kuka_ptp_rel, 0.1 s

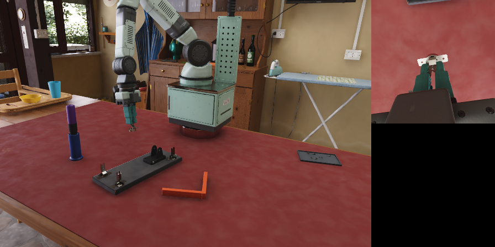R joints 48 40 22 133 -20 11 -96, 316 -157 876, 7 17 -98, 99 -9 5, 12. Camera 1125 572 1240, -82 -47 -33, -51 86 2

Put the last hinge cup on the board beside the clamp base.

PTP_REL {A1 -3.50, A2 -0.32, A3 0.14, A4 0.43, A5 1.38, A6 -0.35, A7 2.77}
GRIP(0.0)
